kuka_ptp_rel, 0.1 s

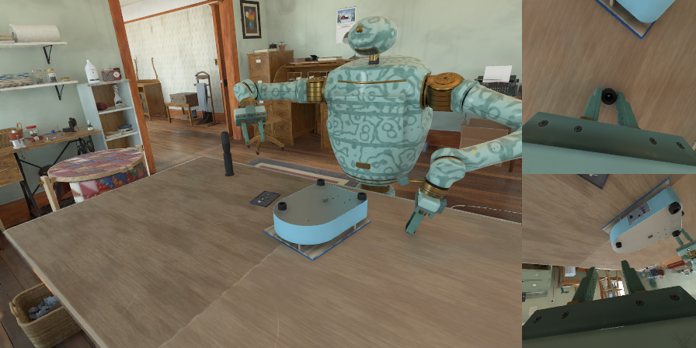R joints 100 76 -81 119 115 -61 9, 521 -251 262, 46 54 -71, -76 65 0, 44. L joints 73 68 -83 115 101 -72 -12, 439 261 32, 7 -31 -95, -98 -22 0, 26. Torso joints 253. Base. Camera 1293 436 535, -70 -61 -37, -63 77 -8

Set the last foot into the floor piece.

L: PTP_REL {A1 0.35, A2 0.12, A3 0.15, A4 0.28, A5 0.42, A6 -0.46, A7 0.30}
L: GRIP(15.8)
